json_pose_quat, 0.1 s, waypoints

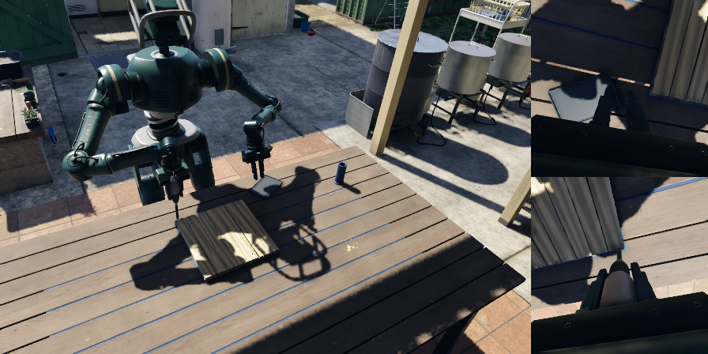R 368 -133 152, 1 0 -100, -6 -100 0, 34. L 379 233 114, 35 -2 -94, -6 -100 0, 20. Base. Camera 1442 -494 1104, -64 46 -61, 54 84 6
{"right": {"position": [0.368, -0.133, 0.152], "rotation": [0.001, 0.999, -0.032, 0.004], "gripper": 0.034}, "left": {"position": [0.379, 0.233, 0.114], "rotation": [0.005, 0.984, -0.032, 0.176], "gripper": 0.020}, "base": [0.000, 0.000, 0.000]}

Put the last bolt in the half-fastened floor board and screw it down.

{"right": {"position": [0.368, -0.133, 0.148], "rotation": [-0.001, 1.000, -0.029, 0.004], "gripper": 0.024}, "left": {"position": [0.378, 0.232, 0.113], "rotation": [0.008, 0.983, -0.031, 0.182]}}
